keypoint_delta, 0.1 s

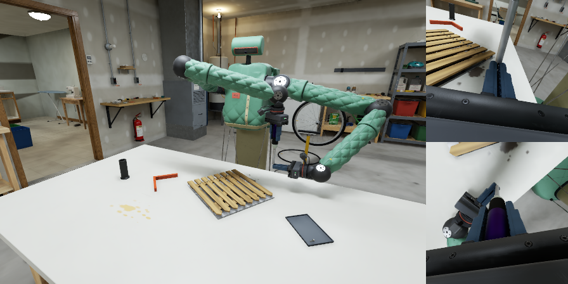R 306 293 979, 2 100 1, -46 0 89, 29. L 320 447 976, -87 6 50, 50 0 87, 3. Base. Camera 539, 0 31 95, 100 0 0

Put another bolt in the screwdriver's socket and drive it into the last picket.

R500502501496501507505501490 L500499500502499504497499496 B500500500
